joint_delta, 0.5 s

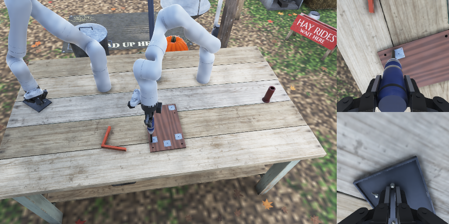R joints -63 37 6 120 11 23 83, 167 -697 789, -12 -7 -99, 43 -90 1, 6. L joints 58 49 41 58 -30 82 -97, 519 -71 967, 1 1 -100, -96 29 -1, 34. Camera 1171 -114 1844, -61 12 -78, 15 99 3

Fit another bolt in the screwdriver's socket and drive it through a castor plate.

R500495499500500505500494 L500499500499500501500466
